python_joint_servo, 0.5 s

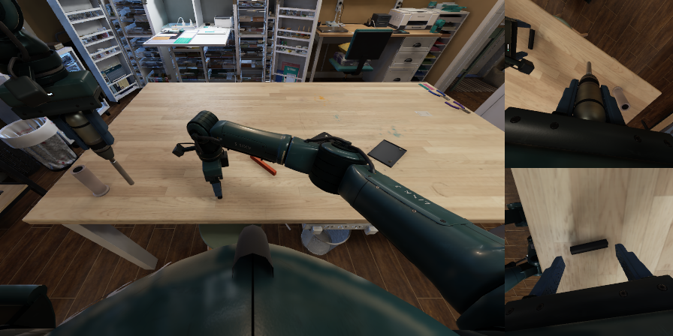R joints 70 -9 -80 62 -114 92 -33, 460 115 814, 0 0 -100, 98 20 0, 80. L joints 104 68 -83 112 -77 107 -114, 392 319 1038, 0 -1 -100, -34 94 0, 33. Torso joints 344. Base. Head 0 48. Camera 108 0 1270, 67 0 -74, 0 -100 0
right.servo_j([1.218, -0.161, -1.388, 1.089, -1.990, 1.612, -0.571])
right.gripper.move(0.080)
left.servo_j([1.824, 1.195, -1.449, 1.948, -1.342, 1.864, -1.998])
left.gripper.move(0.033)
torso.move(0.344)
base.move(0.000, 0.000, 0.000)
head.move(0.002, 0.839)

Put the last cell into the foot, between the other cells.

right.servo_j([1.193, -0.166, -1.409, 1.066, -2.005, 1.579, -0.579])
left.servo_j([1.825, 1.194, -1.447, 1.947, -1.340, 1.866, -1.997])
left.gripper.move(0.000)
head.move(0.003, 0.839)
